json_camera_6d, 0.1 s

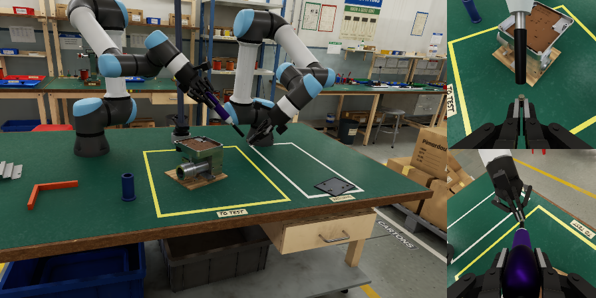R -44 -173 1077, 68 71 19, -35 54 -76, 34. L 112 -37 1111, -68 65 32, 11 -35 93, 3. Camera 544, 7 -93 -36
{"right": {"position": [-0.044, -0.173, 1.077], "rotation": [0.645, -0.450, -0.618, -0.352, 0.544, -0.762], "gripper": 0.034}, "left": {"position": [0.112, -0.037, 1.111], "rotation": [-0.722, -0.672, -0.166, 0.109, -0.348, 0.931], "gripper": 0.003}}

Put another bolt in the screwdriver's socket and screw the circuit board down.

{"right": {"position": [-0.043, -0.173, 1.077], "rotation": [0.642, -0.452, -0.619, -0.351, 0.545, -0.762], "gripper": 0.024}, "left": {"position": [0.112, -0.037, 1.111], "rotation": [-0.722, -0.672, -0.167, 0.109, -0.348, 0.931], "gripper": 0.000}}
